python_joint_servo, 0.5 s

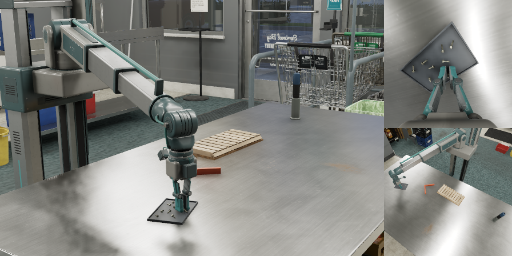R joints 23 79 219 218 0 -79 -6, 859 -345 18, 0 0 -100, 29 96 0, 6. Torso joints 690. Base. Camera 1687 -1411 578, -58 78 -25, 81 59 -1
arm.servo_j([0.404, 1.375, 0.219, 0.218, 0.002, -1.378, -0.111])
arm.gripper.move(0.006)
torso.move(0.690)
base.move(0.000, 0.000, 0.000)

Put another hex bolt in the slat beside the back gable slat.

arm.servo_j([0.379, 1.401, 0.195, 0.195, -0.009, -1.324, -0.242])
arm.gripper.move(0.000)
